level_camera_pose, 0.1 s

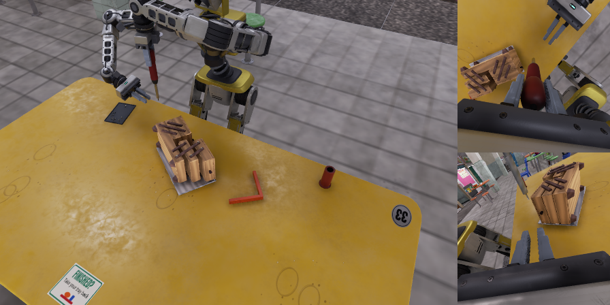R -368 859 1132, 84 29 -47, -52 17 -84, 14. L -299 639 1084, -2 100 -1, 14 1 99, 34. Base. Camera 1008, 0 73 68, 100 0 0
R408715533584529453448517416014 L425660521498600499514501599034 B500500500

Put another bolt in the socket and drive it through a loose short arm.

R401717534578545457441531425014 L429660510498600499514501599000
